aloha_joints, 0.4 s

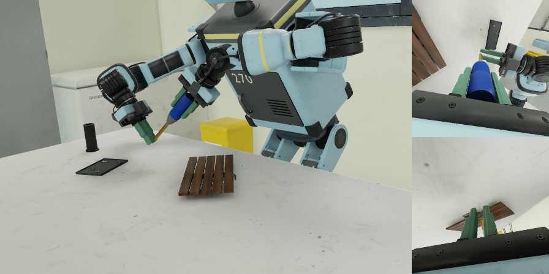R joints 99 26 -70 85 98 -78 124, 526 -29 89, -20 53 -82, -94 -34 1, 12. L joints 132 53 -103 123 95 -36 87, 484 83 186, 24 -69 -68, 23 -64 73, 36. Torso joints 358. Base. Camera 1299 1245 453, -59 -77 -24, -78 63 -8
[2.299, 0.921, -1.805, 2.139, 1.666, -0.621, 1.518, 0.33, 1.731, 0.453, -1.217, 1.491, 1.719, -1.370, 2.168, 0.11, 0.358, 0.000, 0.000, 0.000]

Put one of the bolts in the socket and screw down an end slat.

[2.307, 0.933, -1.800, 2.146, 1.678, -0.633, 1.510, 0.00, 1.736, 0.457, -1.216, 1.487, 1.722, -1.378, 2.163, 0.11, 0.358, 0.000, 0.000, 0.000]
